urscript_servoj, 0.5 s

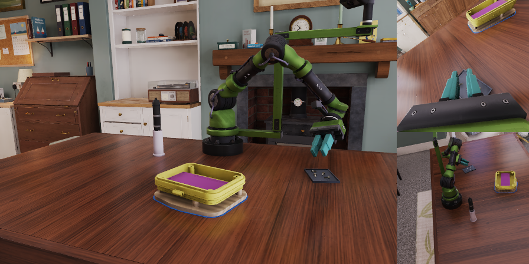R joints -57 51 42 104 -122 117 -52, 192 378 80, 84 -21 -50, -37 -90 -23, 20. Camera 1210 401 343, -90 -38 -20, -38 92 -2
servoj([-0.9946, 0.8820, 0.7285, 1.8124, -2.1262, 2.0496, -0.9154])
rq_move(200)

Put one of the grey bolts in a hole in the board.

servoj([-1.0705, 1.0416, 0.7171, 1.7368, -2.3041, 2.1753, -1.1788])
